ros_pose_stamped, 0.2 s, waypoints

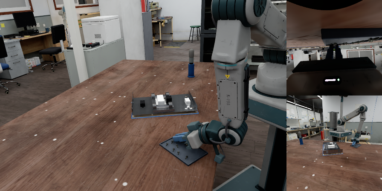R 427 -137 17, 24 -85 -47, 96 27 0, 6. Base. Camera 864 394 497, -45 -80 -40, -85 52 -7
pose: {position: {x: 0.4273, y: -0.1368, z: 0.0175}, orientation: {x: 0.518, y: 0.684, z: -0.310, w: 0.410}}
gripper: {position: 0.0062}
base: {forward: 0.0000, left: 0.0000, turn_left: 0.000}

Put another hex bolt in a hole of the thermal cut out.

pose: {position: {x: 0.4272, y: -0.1368, z: 0.0204}, orientation: {x: 0.518, y: 0.684, z: -0.309, w: 0.410}}
gripper: {position: 0.0056}
